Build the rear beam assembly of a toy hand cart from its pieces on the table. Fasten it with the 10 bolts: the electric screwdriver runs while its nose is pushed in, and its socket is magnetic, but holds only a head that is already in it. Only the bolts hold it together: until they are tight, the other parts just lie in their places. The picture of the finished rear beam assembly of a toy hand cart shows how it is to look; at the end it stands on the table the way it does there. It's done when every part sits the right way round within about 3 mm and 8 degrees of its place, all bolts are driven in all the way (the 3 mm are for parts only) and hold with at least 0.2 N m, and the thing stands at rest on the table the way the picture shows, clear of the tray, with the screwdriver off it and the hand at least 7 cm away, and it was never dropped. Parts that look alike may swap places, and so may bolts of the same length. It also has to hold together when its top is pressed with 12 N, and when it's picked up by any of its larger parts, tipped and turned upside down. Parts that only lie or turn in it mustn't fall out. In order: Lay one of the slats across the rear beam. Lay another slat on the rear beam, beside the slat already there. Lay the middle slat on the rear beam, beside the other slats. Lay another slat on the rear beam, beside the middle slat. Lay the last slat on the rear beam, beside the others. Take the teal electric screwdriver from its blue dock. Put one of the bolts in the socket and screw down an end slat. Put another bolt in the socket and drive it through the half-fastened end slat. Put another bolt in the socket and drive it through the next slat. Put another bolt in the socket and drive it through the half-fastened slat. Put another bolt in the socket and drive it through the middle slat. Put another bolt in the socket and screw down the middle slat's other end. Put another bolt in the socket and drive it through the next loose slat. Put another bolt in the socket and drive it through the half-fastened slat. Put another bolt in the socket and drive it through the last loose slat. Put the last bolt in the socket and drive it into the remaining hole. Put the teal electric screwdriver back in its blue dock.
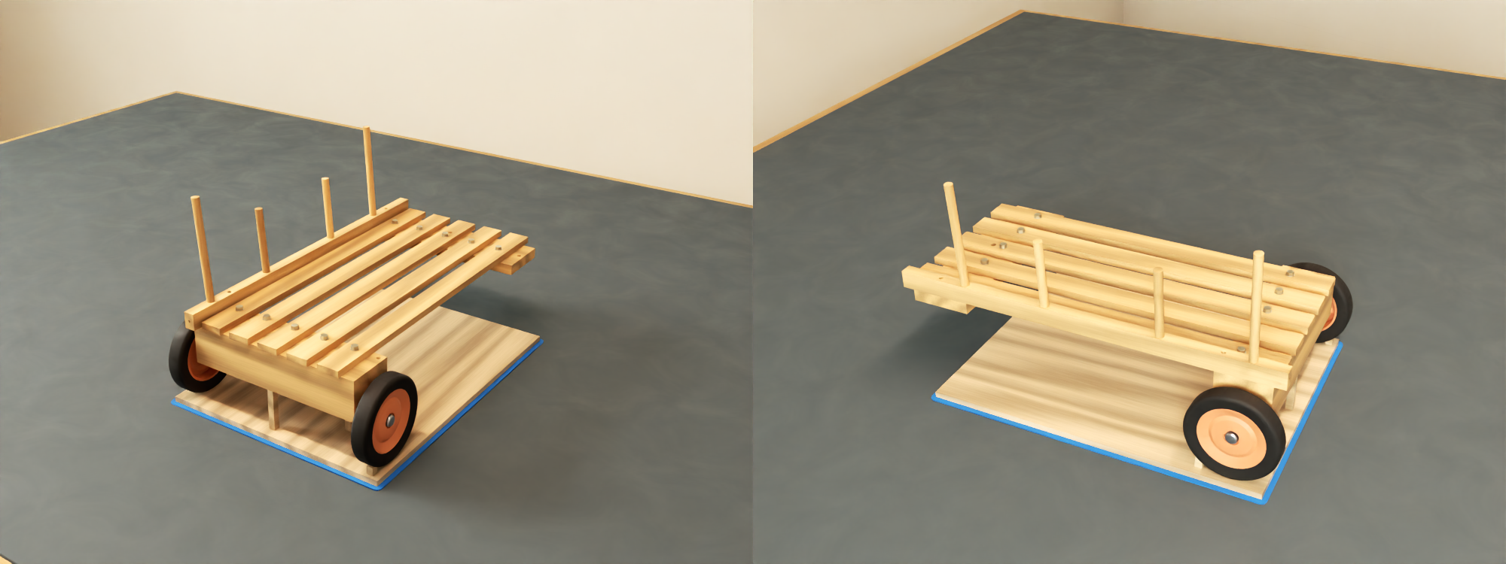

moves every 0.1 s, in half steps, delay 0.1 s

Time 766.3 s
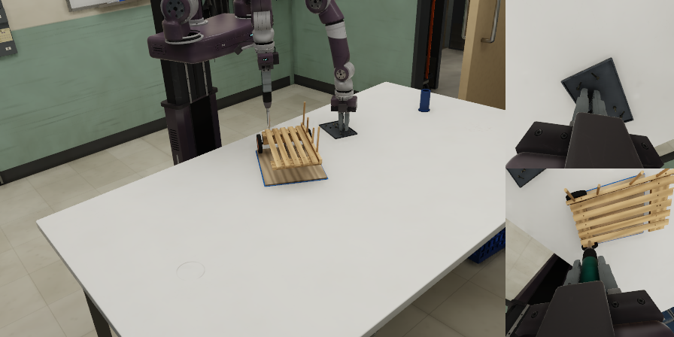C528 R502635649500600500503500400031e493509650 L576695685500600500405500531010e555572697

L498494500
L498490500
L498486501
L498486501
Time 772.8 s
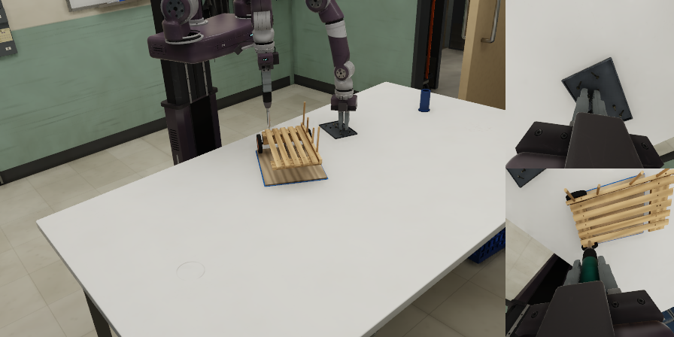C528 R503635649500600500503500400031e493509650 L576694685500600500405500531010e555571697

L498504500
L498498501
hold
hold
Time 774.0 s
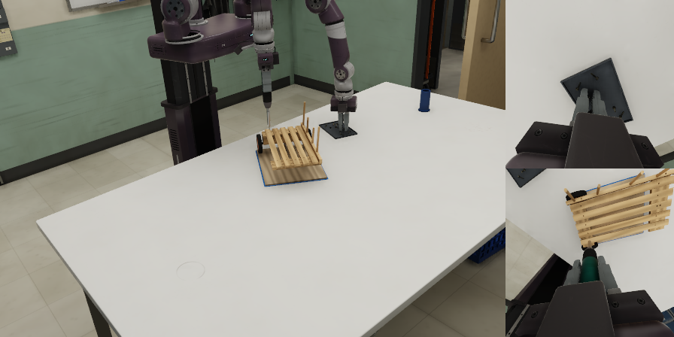C528 R503635649500600500503500400031e493509650 L576695685500600500405500531010e555571697

L498488500
L498488501
L498488501
hold
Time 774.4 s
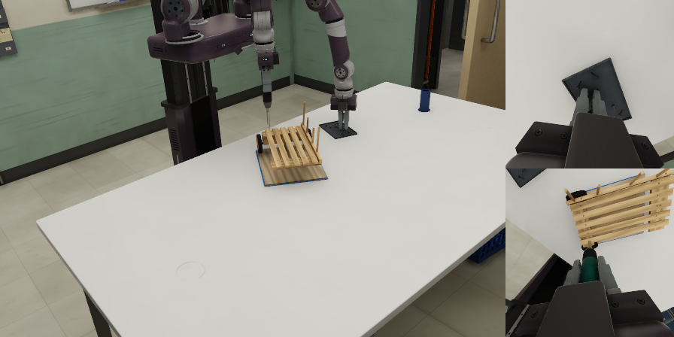C528 R503635649500600500503500400031e493509650 L575693685500600500405500531010e555570696

hold
hold
hold
hold
hold
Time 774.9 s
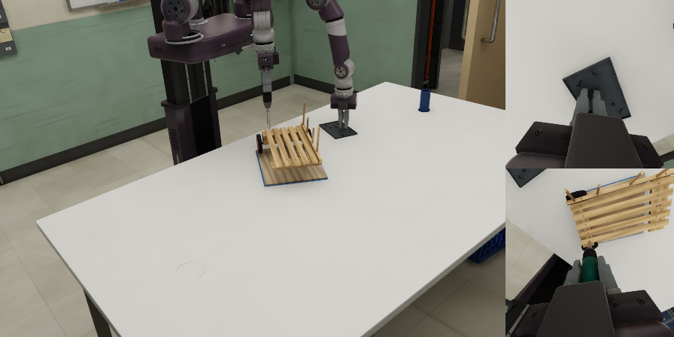C528 R503635649500600500503500400031e493509650 L576692685500600500405500531010e555569696

hold
hold
hold
hold
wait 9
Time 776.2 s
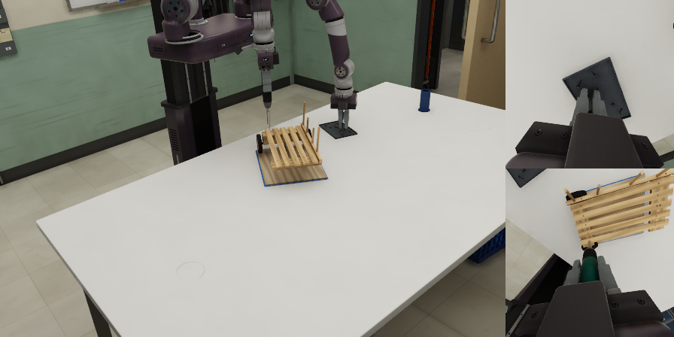C528 R503635649500600500503500400031e493509650 L576692685500600500405500531010e555569696

hold
hold
hold
hold
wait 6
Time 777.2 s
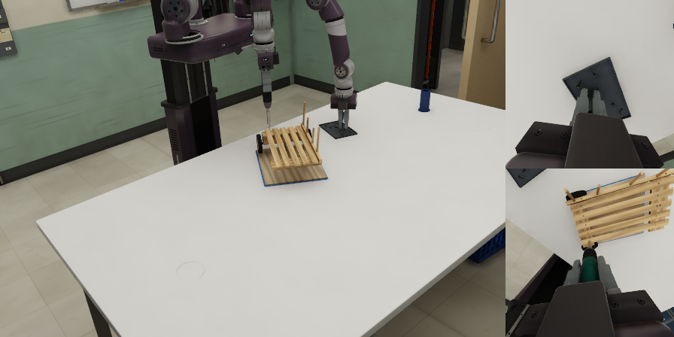C528 R503635649500600500503500400031e493509650 L576692685500600500405500531010e555569696

hold
hold
hold
hold
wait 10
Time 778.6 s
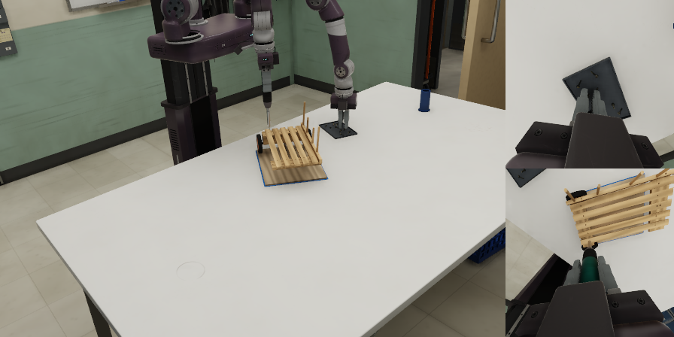C528 R503635649500600500503500400031e493509650 L576692685500600500405500531010e555569696

hold
hold
hold
hold
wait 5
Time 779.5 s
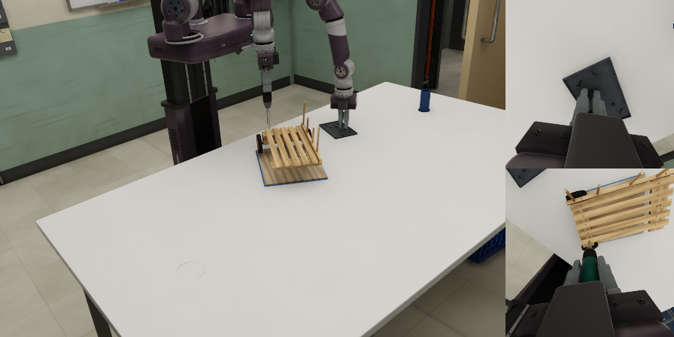C528 R503635649500600500503500400031e493509650 L576692685500600500405500531010e555569696

hold
L498500500
L498504500
L500506500
L500506502
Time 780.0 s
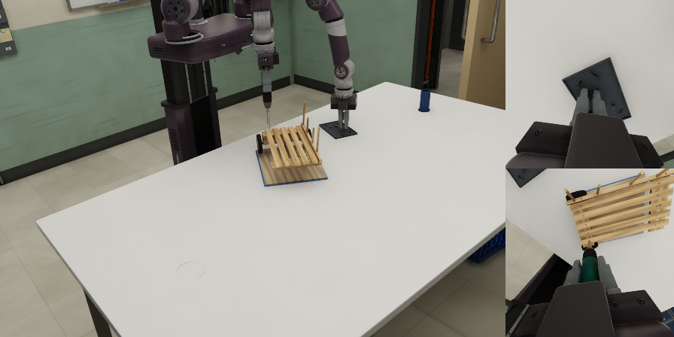C528 R503635649500600500503500400031e493509650 L576693685500600500405500531010e555569696

L498506501
L498506501
L498506501
L498506501
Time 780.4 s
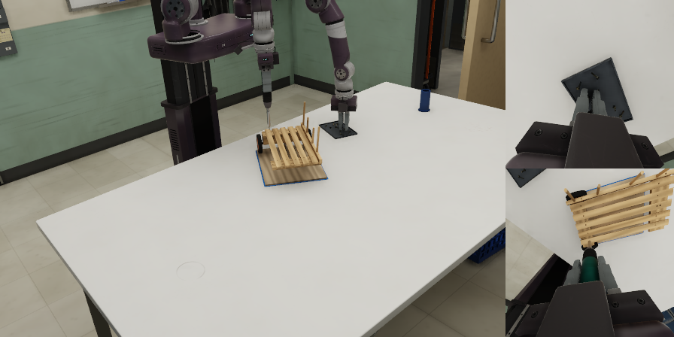C528 R503635649500600500503500400031e493509650 L576695685500600500405500531010e555571697

L498498500
hold
L498498500
hold
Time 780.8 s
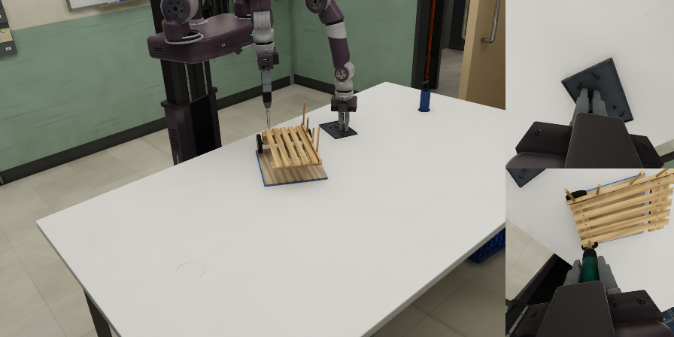C528 R502635649500600500503500400031e493509650 L576695685500600500405500531010e555572697

hold
hold
L498498501
hold
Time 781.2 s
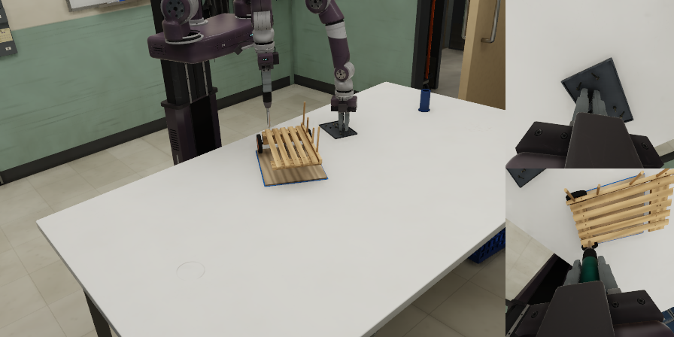C528 R502635649500600500503500400031e493509650 L576695685500600500405500531010e555572697

hold
L496496499
L496492499
L498488500
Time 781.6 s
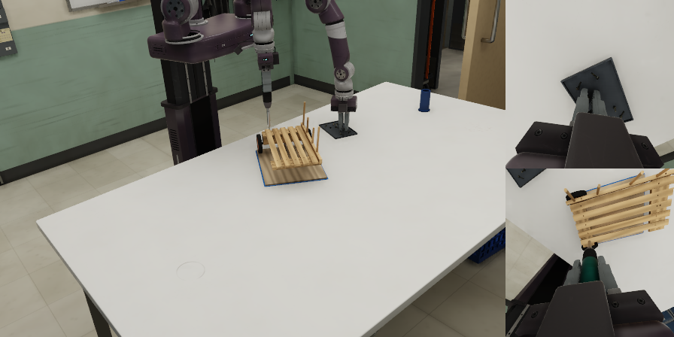C528 R503635649500600500503500400031e493509650 L576695685500600500405500531010e555571697

L498486500
L498488501
L498490501
hold
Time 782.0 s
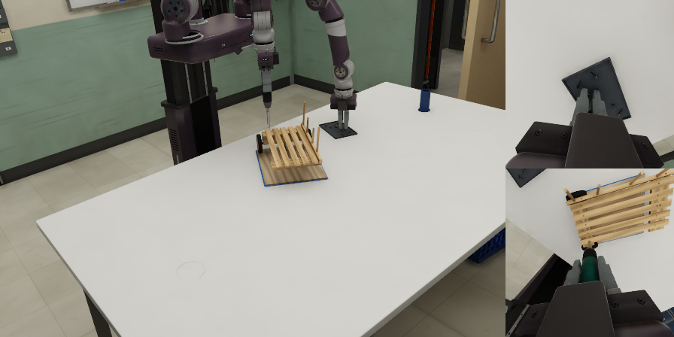C528 R503635649500600500503500400031e493509650 L575693685500600500405500531010e555569697

hold
hold
hold
hold
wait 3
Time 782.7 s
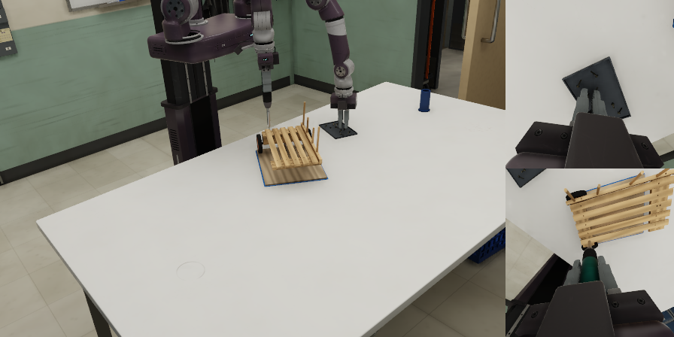C528 R503635649500600500503500400031e493509650 L575692685500600500405500531010e555569697

hold
hold
hold
hold
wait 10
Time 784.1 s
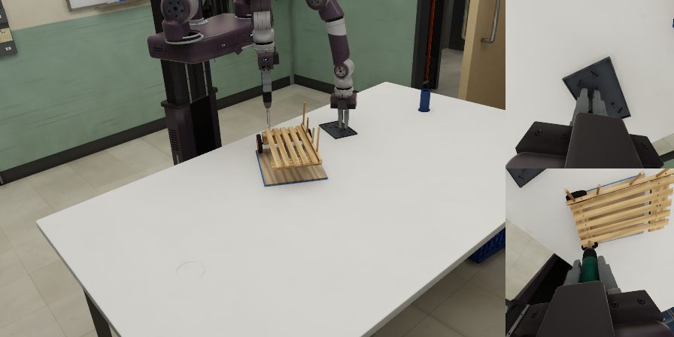C528 R503635649500600500503500400031e493509650 L575692685500600500405500531010e555569697

hold
hold
hold
hold
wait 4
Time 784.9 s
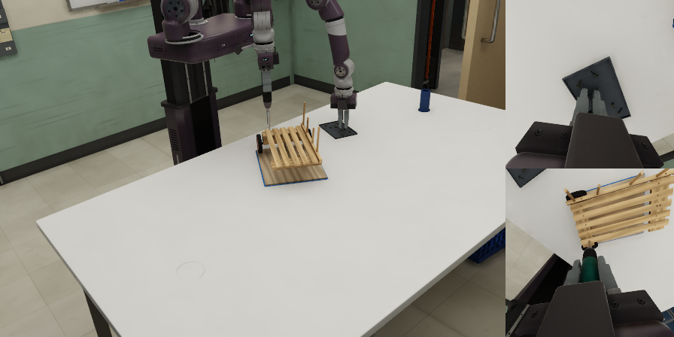C528 R503635649500600500503500400031e493509650 L575692685500600500405500531010e555569697

hold
hold
hold
hold
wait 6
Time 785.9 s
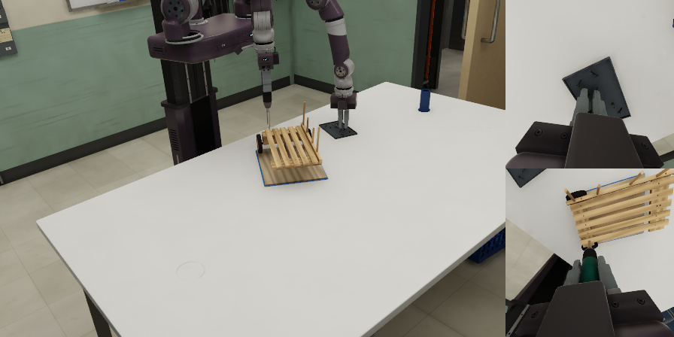C528 R503635649500600500503500400031e493509650 L575692685500600500405500531010e555569697

hold
hold
hold
hold
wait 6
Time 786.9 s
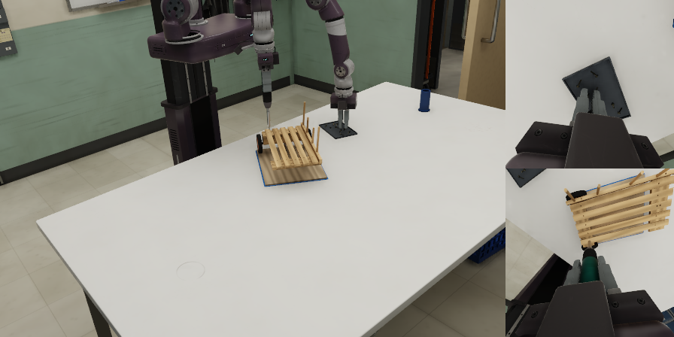C528 R503635649500600500503500400031e493509650 L575692685500600500405500531010e555569697

hold
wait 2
L498500500
L498504500
L498508500
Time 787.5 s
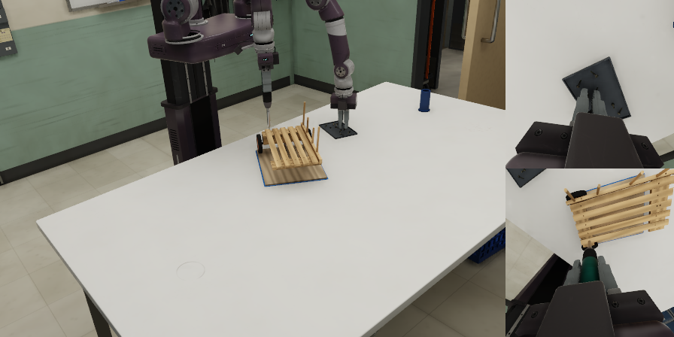C528 R503635649500600500503500400031e493509650 L575692685500600500405500531010e555569697

L498508500
L498506500
L498506500
L500508500
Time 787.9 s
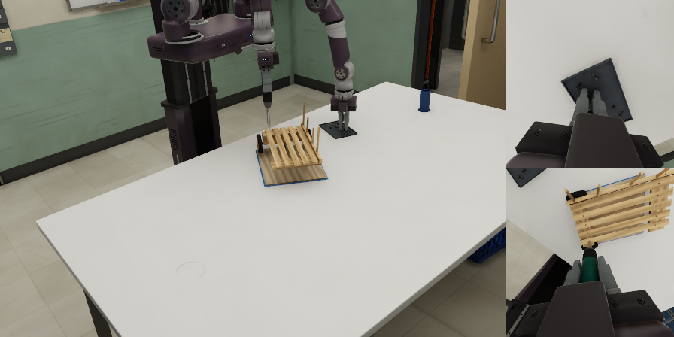C528 R503635649500600500503500400031e493509650 L576694685500600500405500531010e555571696

L500508502
L496498501
hold
L498498500
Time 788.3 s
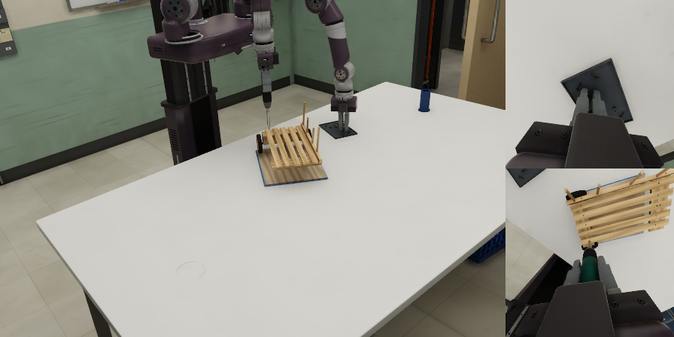C528 R502635649500600500503500400031e493509650 L576695685500600500405500531010e555572697

hold
hold
hold
hold
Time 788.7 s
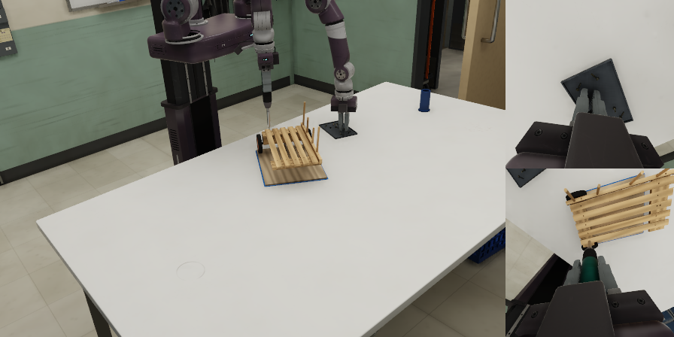C528 R502635649500600500503500400031e493509650 L576695685500600500405500531010e555572696

hold
L500496502
L500494502
L498492501
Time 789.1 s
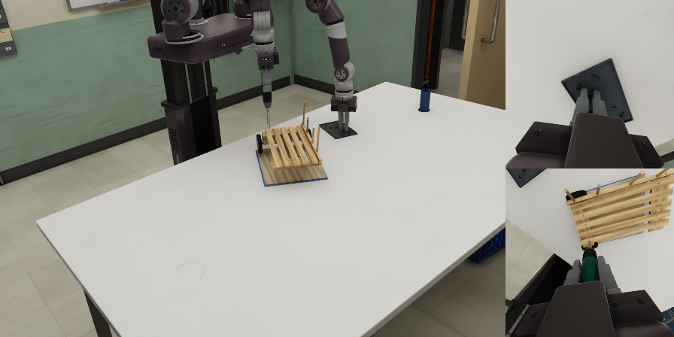C528 R503635649500600500503500400031e493509650 L576695685500600500405500531010e555571697

L498488500
L498486500
L496488501
L496492501
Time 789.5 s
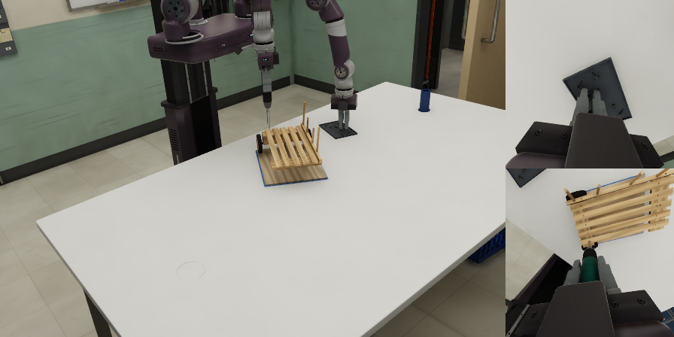C528 R503635649500600500503500400031e493509650 L576693685500600500405500531010e555569697

hold
hold
hold
hold
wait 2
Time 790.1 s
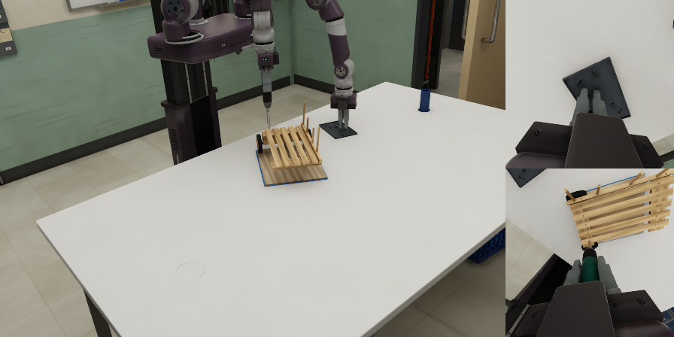C528 R503635649500600500503500400031e493509650 L576692685500600500405500531010e555569697

hold
hold
hold
hold
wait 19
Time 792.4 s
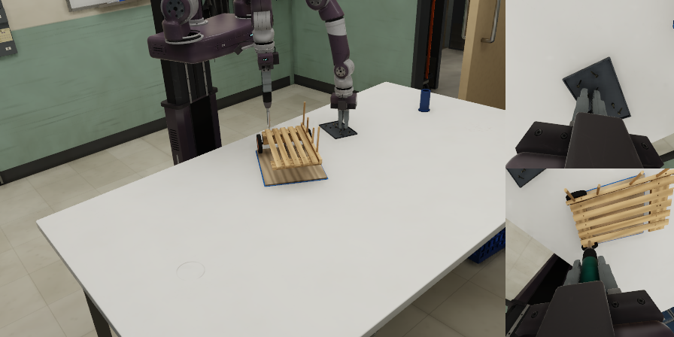C528 R503635649500600500503500400031e493509650 L576692685500600500405500531010e555569697

hold
hold
hold
hold
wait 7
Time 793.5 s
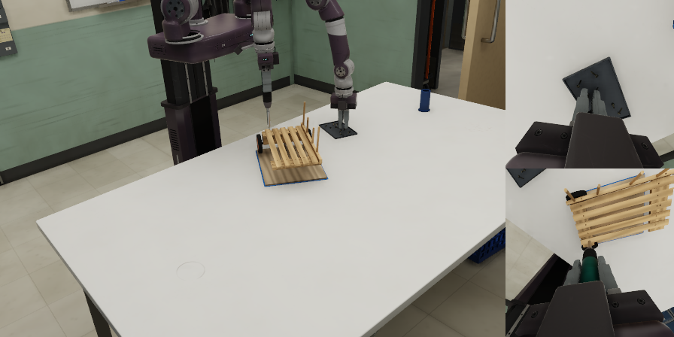C528 R503635649500600500503500400031e493509650 L576692685500600500405500531010e555569697

hold
hold
hold
hold
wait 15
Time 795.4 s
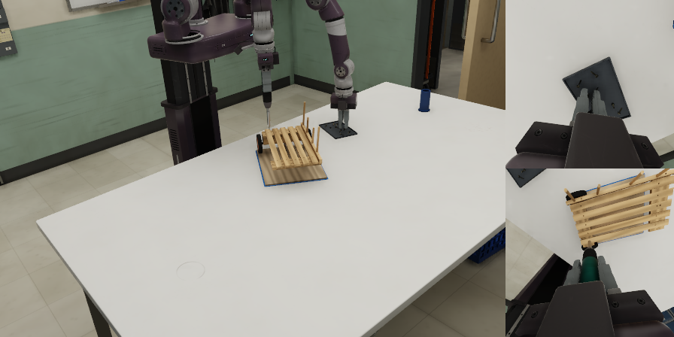C528 R503635649500600500503500400031e493509650 L576692685500600500405500531010e555569697

hold
hold
hold
hold
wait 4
